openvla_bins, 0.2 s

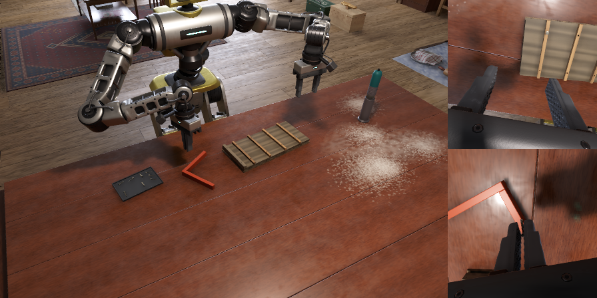R -125 -9 1236, 3 83 55, -67 -40 63, 6. L 300 -210 1289, 1 76 65, -90 29 -32, 60. Base. Camera 880, -1 -76 -65

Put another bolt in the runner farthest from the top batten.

160 115 140 144 142 116 0 128 128 128 128 128 128 139 128 128 128
